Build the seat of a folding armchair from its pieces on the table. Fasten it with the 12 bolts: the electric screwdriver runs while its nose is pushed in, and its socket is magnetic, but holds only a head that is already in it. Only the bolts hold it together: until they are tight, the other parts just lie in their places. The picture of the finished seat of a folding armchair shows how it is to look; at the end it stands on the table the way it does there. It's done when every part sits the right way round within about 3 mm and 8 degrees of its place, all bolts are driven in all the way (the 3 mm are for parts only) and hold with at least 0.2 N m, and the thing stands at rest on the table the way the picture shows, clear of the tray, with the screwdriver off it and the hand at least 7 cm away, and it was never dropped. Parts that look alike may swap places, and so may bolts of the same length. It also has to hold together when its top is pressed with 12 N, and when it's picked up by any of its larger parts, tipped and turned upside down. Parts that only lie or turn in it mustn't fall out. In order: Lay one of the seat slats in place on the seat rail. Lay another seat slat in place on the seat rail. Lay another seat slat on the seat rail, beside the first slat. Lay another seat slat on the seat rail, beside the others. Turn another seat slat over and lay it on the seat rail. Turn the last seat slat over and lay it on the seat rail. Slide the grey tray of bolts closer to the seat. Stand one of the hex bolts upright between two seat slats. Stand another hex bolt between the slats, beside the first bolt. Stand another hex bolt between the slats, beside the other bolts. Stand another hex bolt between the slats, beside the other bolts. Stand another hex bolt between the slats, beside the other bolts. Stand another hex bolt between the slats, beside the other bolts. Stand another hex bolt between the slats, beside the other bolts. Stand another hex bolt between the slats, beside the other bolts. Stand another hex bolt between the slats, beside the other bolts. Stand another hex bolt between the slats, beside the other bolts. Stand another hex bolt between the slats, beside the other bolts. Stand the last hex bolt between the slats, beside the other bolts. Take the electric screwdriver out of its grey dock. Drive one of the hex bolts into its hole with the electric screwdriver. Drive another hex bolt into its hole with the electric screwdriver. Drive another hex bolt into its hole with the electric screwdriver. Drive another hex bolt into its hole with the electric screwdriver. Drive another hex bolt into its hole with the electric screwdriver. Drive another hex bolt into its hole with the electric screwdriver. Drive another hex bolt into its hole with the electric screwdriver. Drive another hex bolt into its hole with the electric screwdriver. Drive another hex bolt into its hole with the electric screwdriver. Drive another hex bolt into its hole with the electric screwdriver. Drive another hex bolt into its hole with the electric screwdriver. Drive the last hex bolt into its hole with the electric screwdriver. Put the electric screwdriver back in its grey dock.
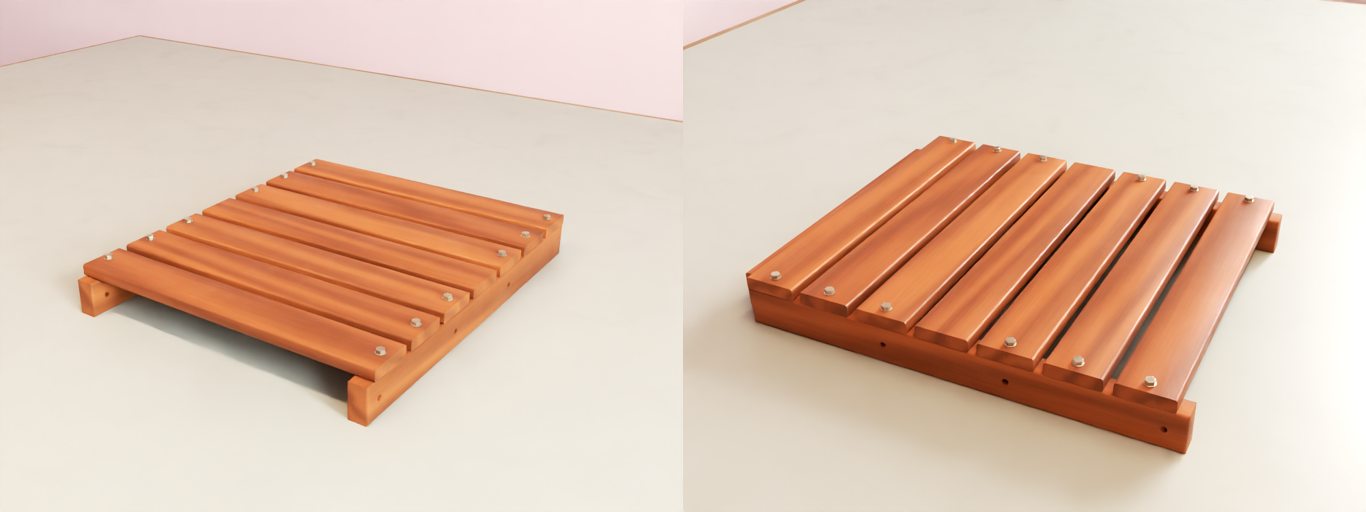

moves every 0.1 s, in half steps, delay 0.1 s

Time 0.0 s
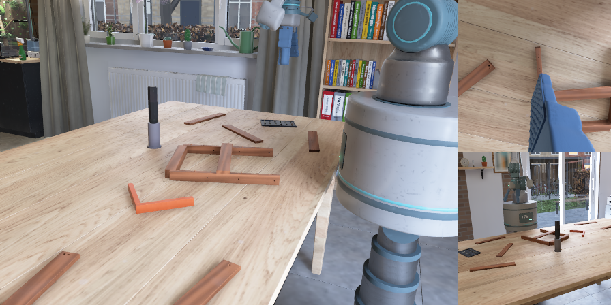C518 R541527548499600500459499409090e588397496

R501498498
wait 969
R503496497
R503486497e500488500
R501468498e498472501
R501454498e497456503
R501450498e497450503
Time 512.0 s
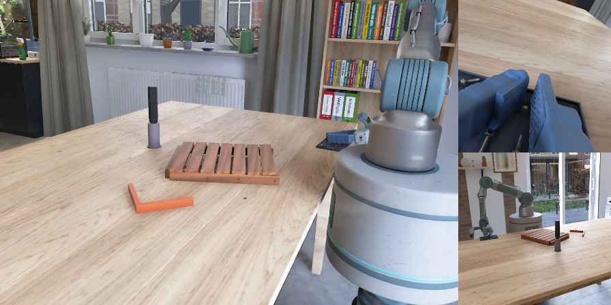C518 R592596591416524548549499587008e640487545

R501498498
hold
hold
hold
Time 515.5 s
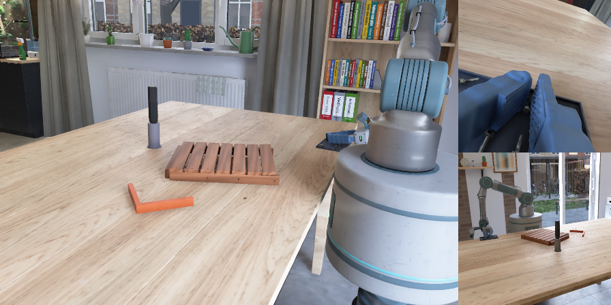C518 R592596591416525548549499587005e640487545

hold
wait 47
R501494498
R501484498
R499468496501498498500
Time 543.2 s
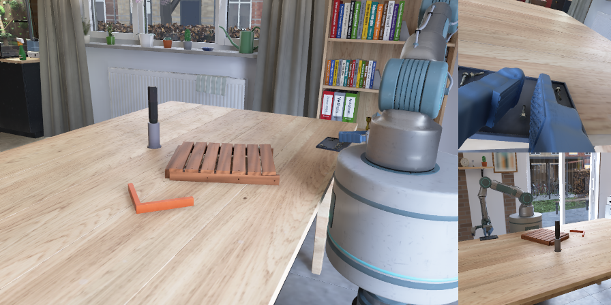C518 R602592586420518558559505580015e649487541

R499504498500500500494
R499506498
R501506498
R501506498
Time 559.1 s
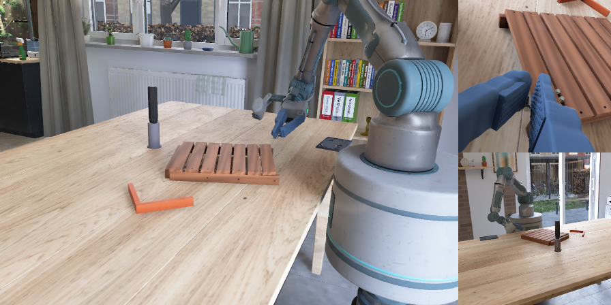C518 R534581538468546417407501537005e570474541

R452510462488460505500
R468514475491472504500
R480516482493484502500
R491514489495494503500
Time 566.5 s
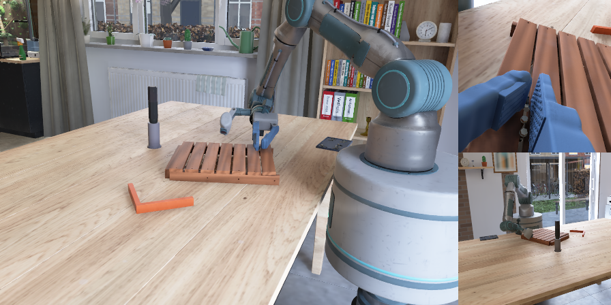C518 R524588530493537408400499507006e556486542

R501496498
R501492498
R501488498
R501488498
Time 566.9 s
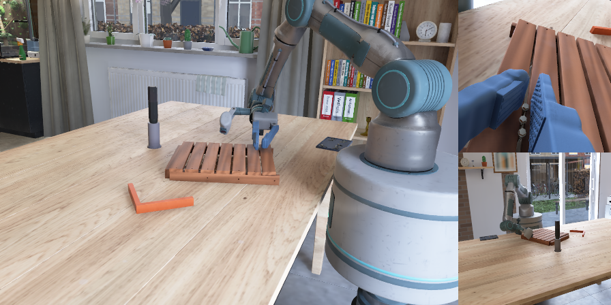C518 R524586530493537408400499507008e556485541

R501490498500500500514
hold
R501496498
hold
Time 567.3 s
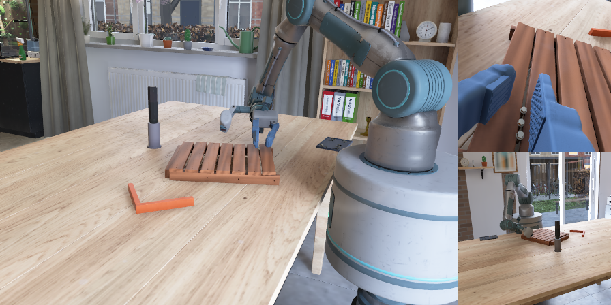C518 R524585530493537407400499507022e556485541

hold
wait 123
R502492499
R502484499500502500500
R508480502502506499500
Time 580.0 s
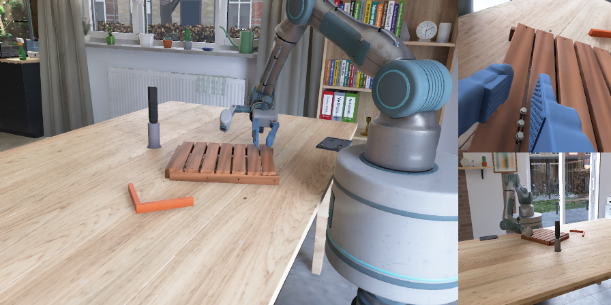C518 R524584531493537408400500508022e556483541

R515476506504510499500
R529476516507520498490
R543478526509534496500
R558484539511546497500
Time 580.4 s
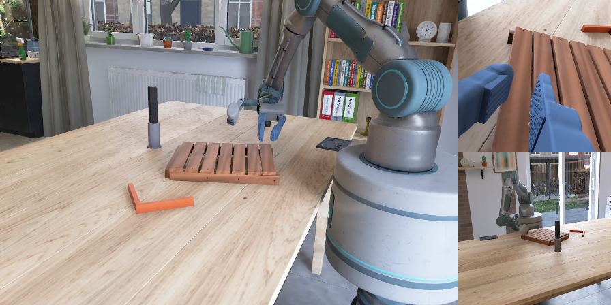C518 R530580535479542412403501524012e566476541

R571492551514556495500
R575498558514562495500
R575502558511562497500
R575504558508562500500
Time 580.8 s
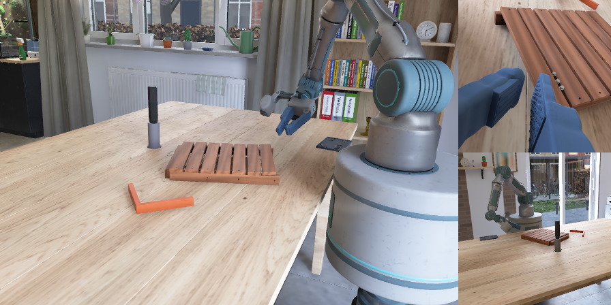C518 R546579547444550433423500564012e589466541

R579504559508564502500
R583502560505566504500
R583498562502568507500
R582498564502566509500
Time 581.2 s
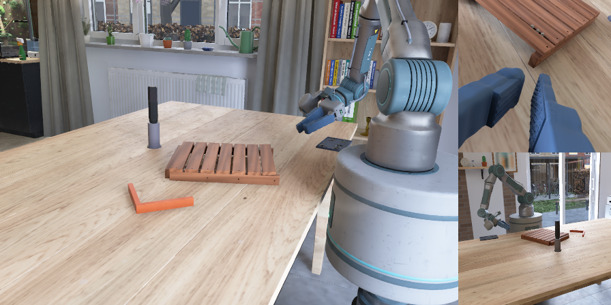C518 R564580561418549470464495593012e611463538

R581500562499562512500
R579500559498560516500
R583500560499562518500
R585498561499562520500
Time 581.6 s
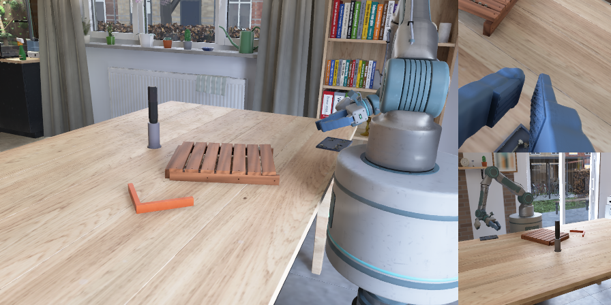C518 R582581575409539512511495599012e630467536

R583500560498558524500
R576504556499552525500
R567510550500546523500
R552518539501538519500
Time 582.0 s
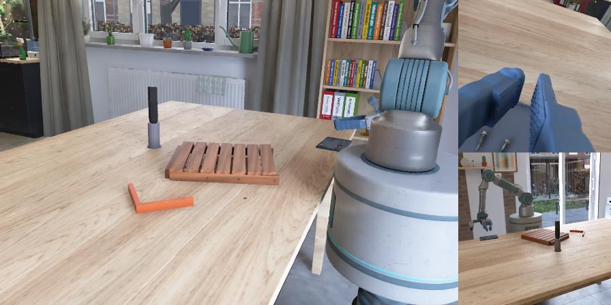C518 R600582587415524547549502587012e643475536

R534530526501526513500
R519534514500514508500
R507532504501506504500
R500526500
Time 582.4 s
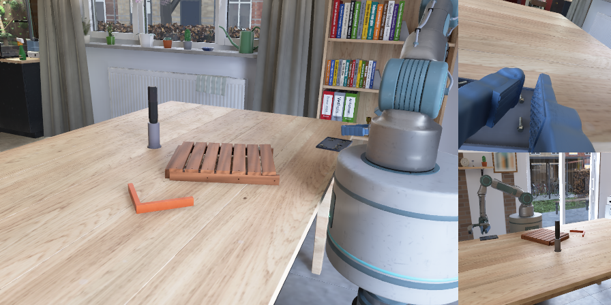C518 R605589591420518558559506580012e649484539

R498518499
R499508498
R501502498
hold
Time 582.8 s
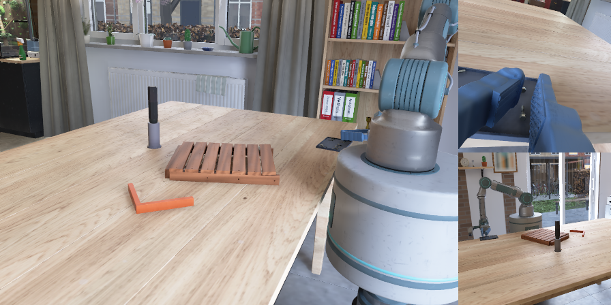C518 R605592591420518558559506580012e649487541

hold
R499498498
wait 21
R499498498500500500503
R499500498500492500503
R497502497500484500503
R498504499500486500493
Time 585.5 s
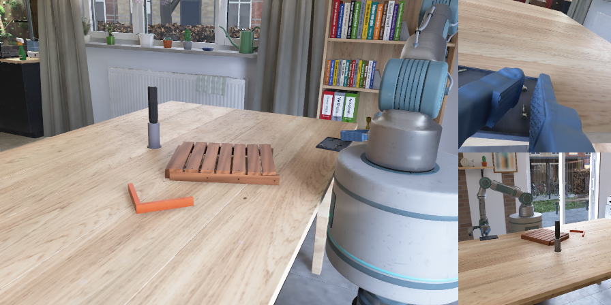C518 R605593591418518554556506583015e649488541

R498504499
R500504500
R500504500
R501506498
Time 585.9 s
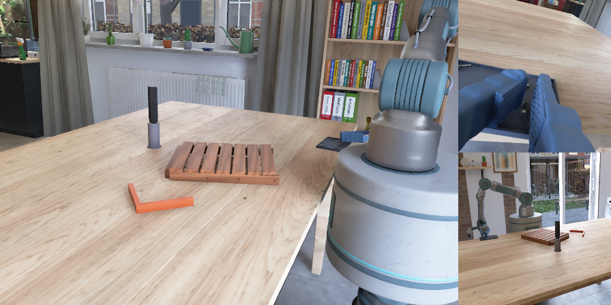C518 R605594591416518551552506585009e650490542

R499506498
R499506498
R500506500
R501498498
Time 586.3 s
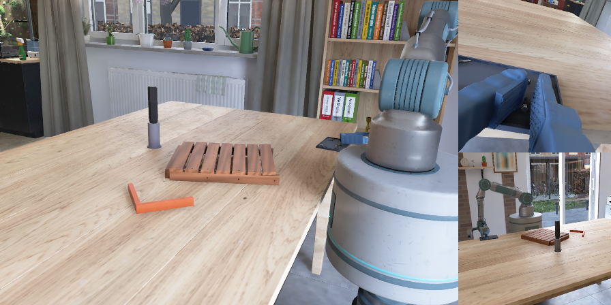C518 R605596591416518551552506585009e650491542

hold
hold
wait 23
R498498499500500500503
R498500499500500500503
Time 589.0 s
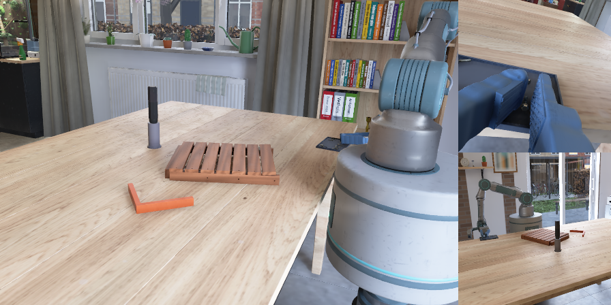C518 R605595591416518551553506585009e650491542

R498500499500500500503
R500500500500500500495
hold
hold
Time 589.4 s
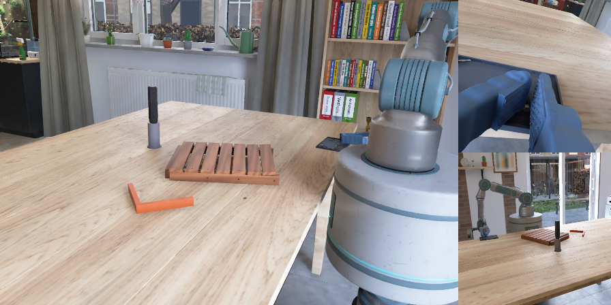C518 R605595591416518551552506585005e650491542

hold
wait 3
R498500499501500498500
hold
hold
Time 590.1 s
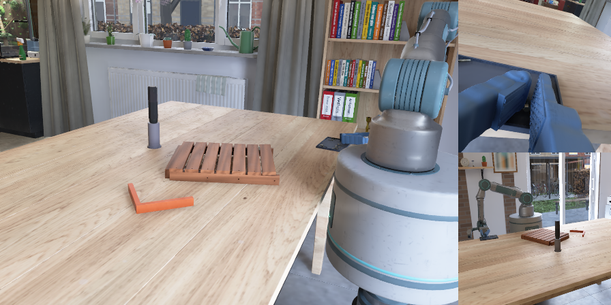C518 R605596591416518551552505585006e650491542

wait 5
R501498498
R501496498
R501494498
R499490498
R499488498
R501488498
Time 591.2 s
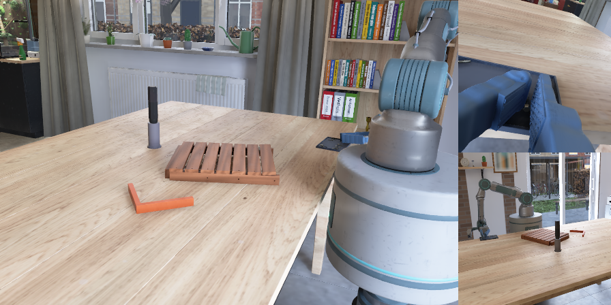C518 R605594591416518551552505585006e650490542

R501488498
hold
hold
hold
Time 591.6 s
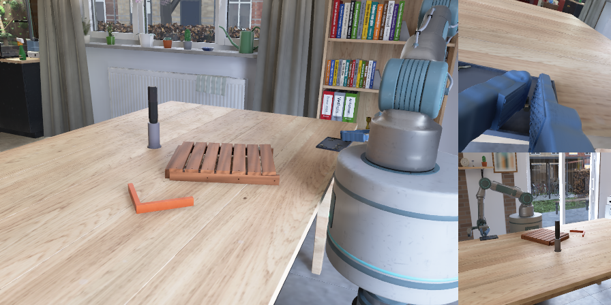C518 R605593591416518551552505585006e649489541

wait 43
R500494500
R500486500
R499476498
R495462496500498500500
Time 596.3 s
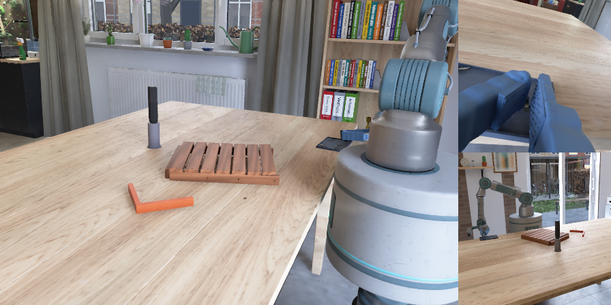C518 R605591591416518551552505585006e649486540

R489454493501494498500
R479452486502488494500
R464458473501478488500
R445466458503466482500
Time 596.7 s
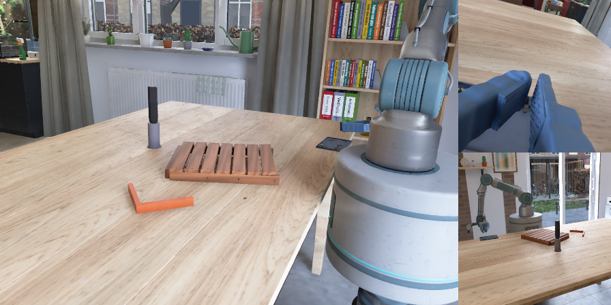C518 R601582589413521545547504588006e644476537

R431478448503456480500
R421492439503448480500
R417500434504442478500
R411502430504438478500
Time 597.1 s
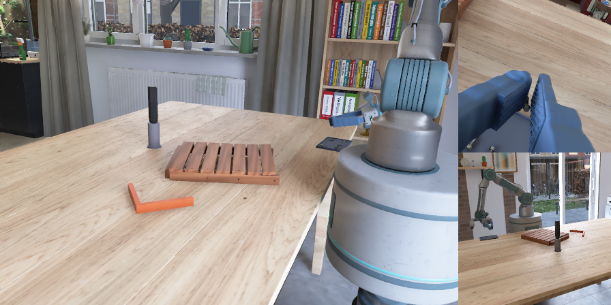C518 R586579578407534515515497599005e631468537

R412502428503438482500
R416500429502438486500
R422500431501440488500
R425500432501440490500
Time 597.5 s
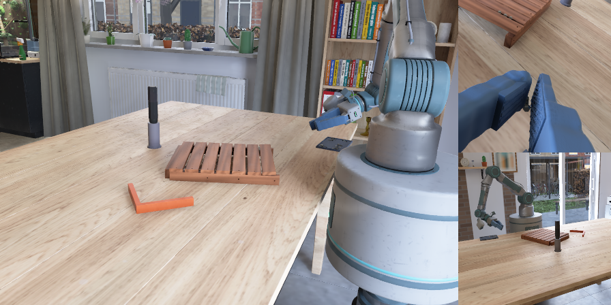C518 R567579563415545474469495595005e612464539

R425500432500440494500
R422500429497436497500
R420498428496436499500
R423498433494438498500
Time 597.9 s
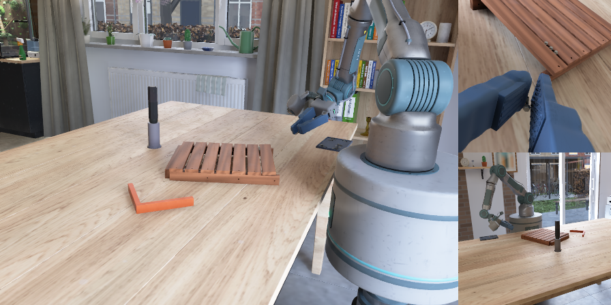C518 R549580548438548438429498570005e591467541

R427496434491440502500
R426498436489442503500
R431502442489446503500
R445510452491456504500
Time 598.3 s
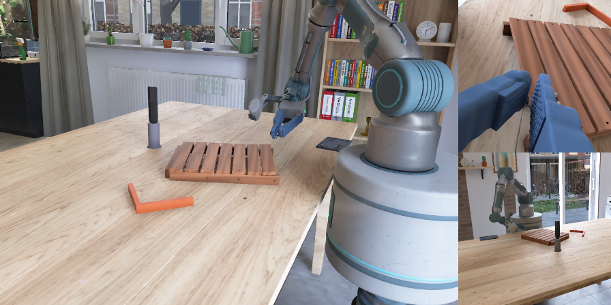C518 R533580534472543414405501531005e567474540

R461516462491468504500
R474518474493480504500
R485516486497488503500
R494510492
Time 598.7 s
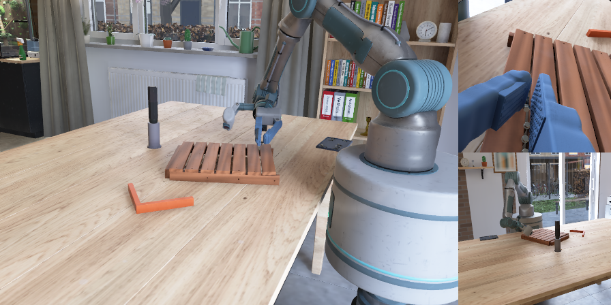C518 R524584527492538408400500509005e556482540

R499506498
hold
hold
hold
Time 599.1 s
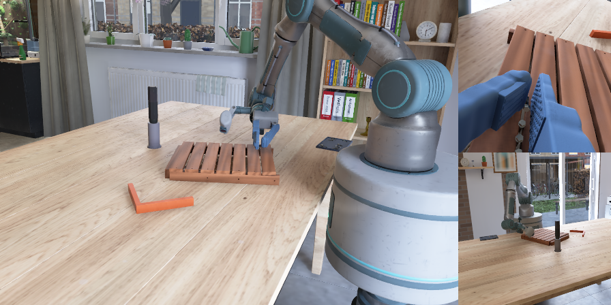C518 R524585527493538408400500508005e556483540

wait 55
R501500498
R501506498
R501508498
R501504496
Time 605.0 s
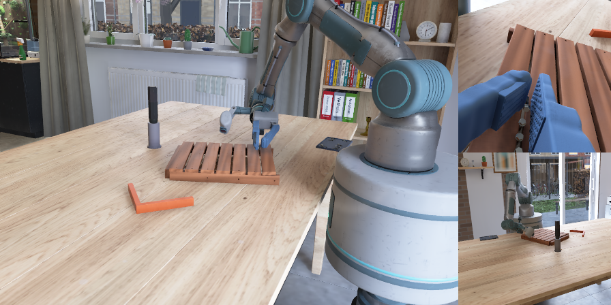C518 R524587527492538408400500508005e555484540

R501502496
hold
R501498498500500500503
hold
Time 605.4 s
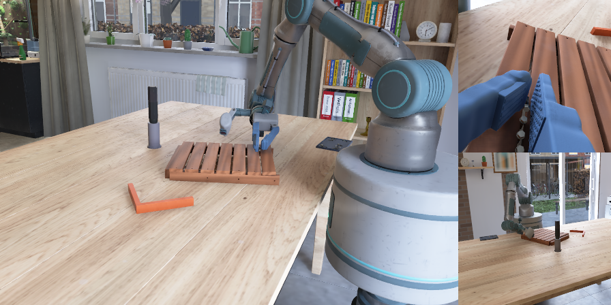C518 R524587527492538408400500508005e555484540

R502496499
R502492499
R501490498
R500490500
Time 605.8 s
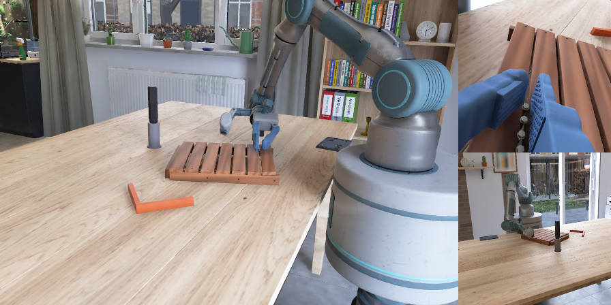C518 R524587527492538408400500508008e555483540

R500490500500500500514
hold
hold
hold
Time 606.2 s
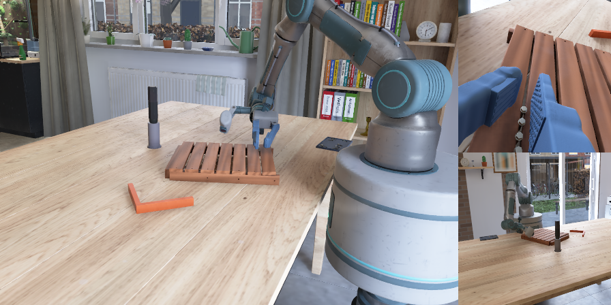C518 R524585527492538408400500508022e556483540

hold
hold
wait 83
R501494498
R501486498
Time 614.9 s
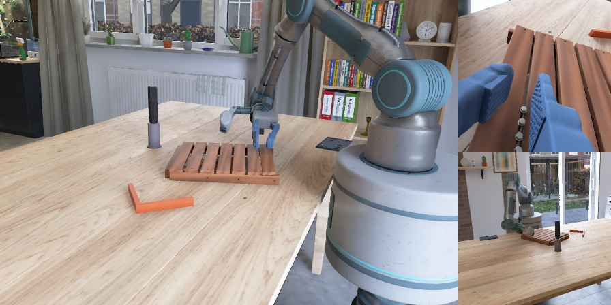C518 R524585527492538408400500508022e556483540

R508480502502504501500
R514476510502512499490
R525474521505522497500
R535474532509530498500
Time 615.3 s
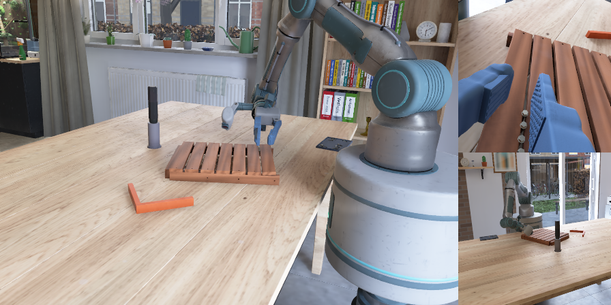C518 R526581529487539409401500514020e561477540

R548484544511540499500
R558496553511548497500
R566502562511556497500
R571502567511560499500
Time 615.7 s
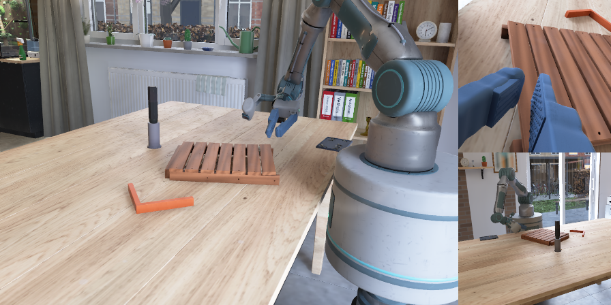C518 R537579540460546421411500545012e580469541

R572502570508560500500
R572502570506558502500
R574502572505558504500
R577502575503560505500
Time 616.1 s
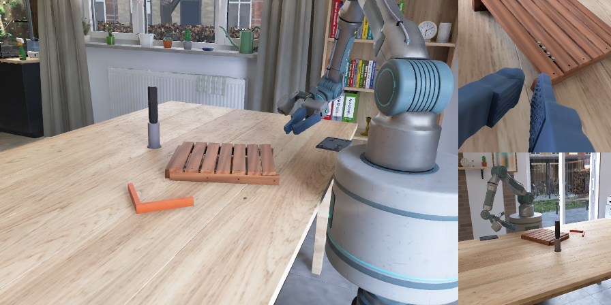C518 R553580556429549449440496580012e602466541

R577502573502560507500
R574502572501558511500
R570500569499556512500
R570500569498556514500
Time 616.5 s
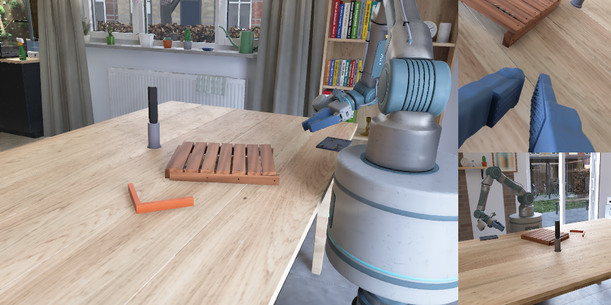C518 R570581573411543486481494598012e620468541

R574500570500556516500
R578500569499556520500
R570506561497548518500
R555514550498538516500
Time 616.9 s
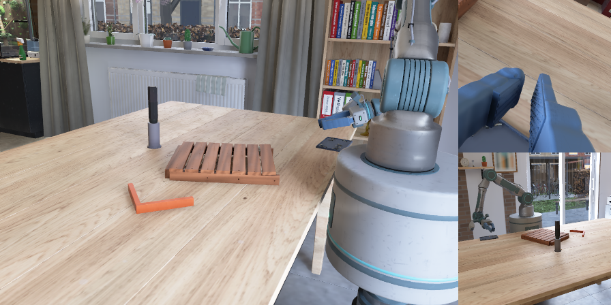C518 R586582588408532523523496597012e634474540

R536522537501528513500
R523528523502518509500
R513530512501510504500
R505530504
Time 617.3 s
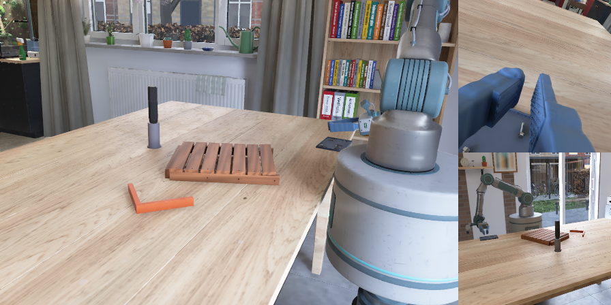C518 R594588595411525539540499592012e640482543

R500524500
R498514499
R499506498
hold
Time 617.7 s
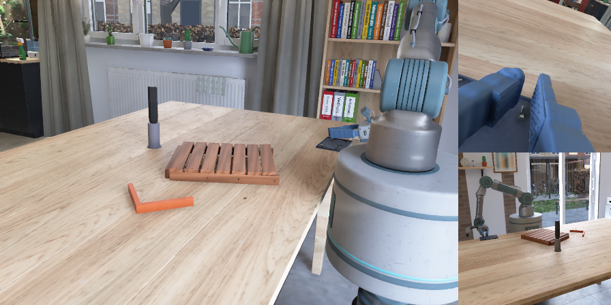C518 R595592596412524540541499591012e640486545

hold
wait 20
R501498498500500500503
R501498498500502500503
R501500498500502500503
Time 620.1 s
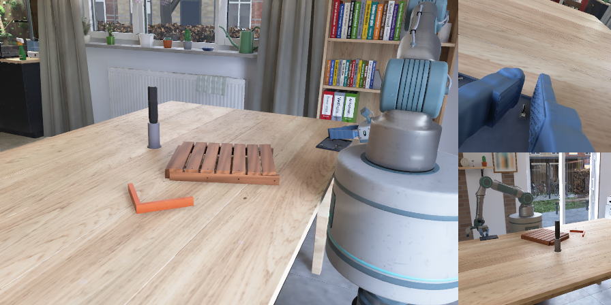C518 R595593596412525540541499591014e640486545

R501502498500500500495
R502504501
R500504500
R501504498500500500504
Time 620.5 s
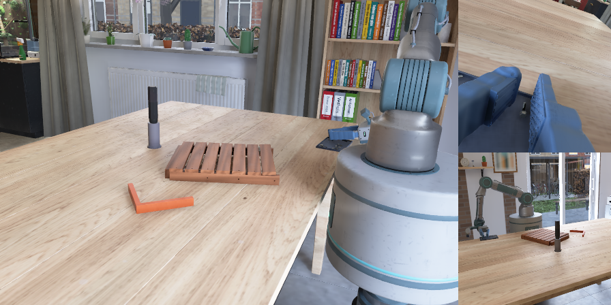C518 R595594596412525540541499591006e641487545

R499506498
R501506498
R501506498
R501506498
